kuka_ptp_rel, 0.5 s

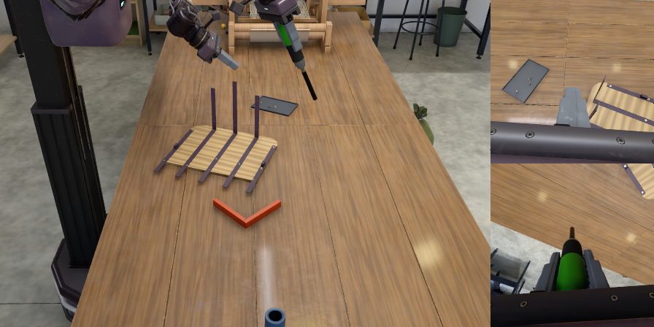R joints 134 49 -121 99 -72 10 108, 583 -270 1198, 42 0 -91, -46 87 -21, 30. L joints 43 43 -81 131 -11 -89 -89, 438 65 997, 75 3 -66, -2 -100 -7, 0. Torso joints 804. Base. Camera 471 -1428 1655, 0 82 -57, 100 0 0

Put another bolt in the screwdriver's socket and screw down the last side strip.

R: PTP_REL {A1 -0.10, A2 -0.05, A3 -0.05, A4 -0.19, A5 0.09, A6 0.03, A7 -0.12}
R: GRIP(0.0)
L: PTP_REL {A1 -34.48, A2 -13.63, A3 44.01, A4 -8.14, A5 -12.45, A6 6.46, A7 -46.46}
L: GRIP(8.0)
SET_base({forward 0.0, left 0.0, turn_left -0.04})
